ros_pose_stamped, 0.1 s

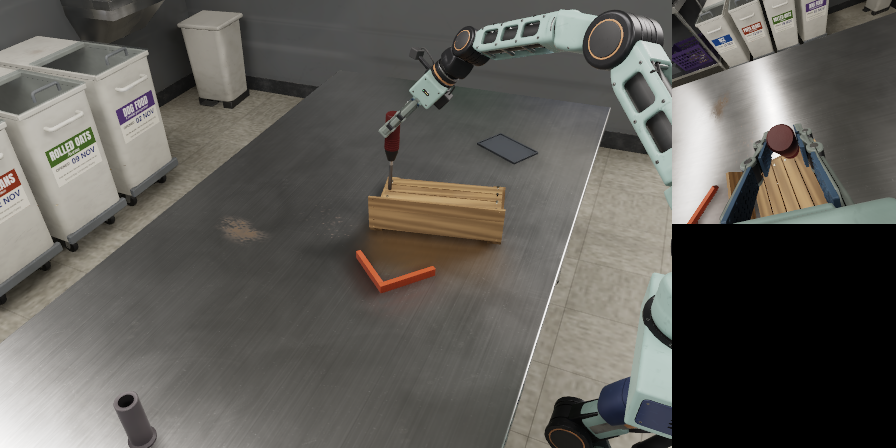R 706 -394 202, 66 5 -75, 1 -100 -5, 36. Base. Camera 194 787 859, 41 -69 -59, -88 -46 -6
pose: {position: {x: 0.7056, y: -0.3945, z: 0.2025}, orientation: {x: -0.936, y: 0.002, z: -0.350, w: 0.026}}
gripper: {position: 0.0361}
base: {forward: 0.0000, left: 0.0000, turn_left: 0.000}

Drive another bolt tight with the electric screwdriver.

pose: {position: {x: 0.6940, y: -0.4138, z: 0.1985}, orientation: {x: -0.922, y: 0.024, z: -0.380, w: 0.074}}
gripper: {position: 0.0000}
